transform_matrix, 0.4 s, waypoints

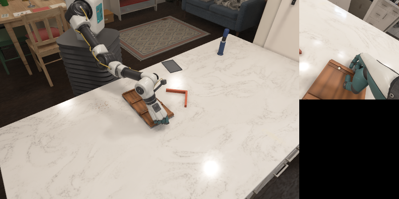R 621 -513 18, 2 27 -96, 75 -64 -17, 12, tips 17 27 106, 17 66 107, 7 43 71, -10 41 63, -22 40 57. Base. Camera 756 -1247 832, -19 72 -67, 97 25 -1
matrix: 0.663 0.749 0.015 0.621 0.717 -0.641 0.273 -0.513 0.215 -0.170 -0.962 0.018; gripper: 0.012; thumb: 0.017 0.027 0.106; index: 0.017 0.066 0.107; middle: 0.007 0.043 0.071; ring: -0.010 0.041 0.063; little: -0.022 0.040 0.057
base: 0.000 0.000 0.000

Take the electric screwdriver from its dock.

matrix: 0.663 0.748 0.017 0.612 0.728 -0.650 0.219 -0.519 0.175 -0.133 -0.976 0.039; gripper: 0.013; middle: 0.007 0.043 0.074; ring: -0.010 0.040 0.065; little: -0.021 0.039 0.060
